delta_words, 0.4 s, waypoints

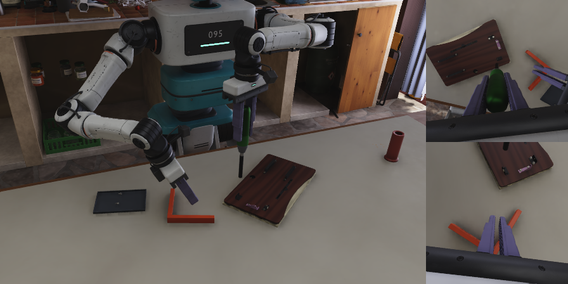R -46 714 875, 41 90 17, 43 -2 -90, 9. L 93 546 947, 0 100 0, -71 0 -70, 32. Base. Camera 774, 1 52 85, 100 -2 0

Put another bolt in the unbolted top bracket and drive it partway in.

R left 149 down 7 away 26 tipnear 9 ccw 1 tipleft 20 open 1 L up 1 tipaway 0 close 32 B500500500
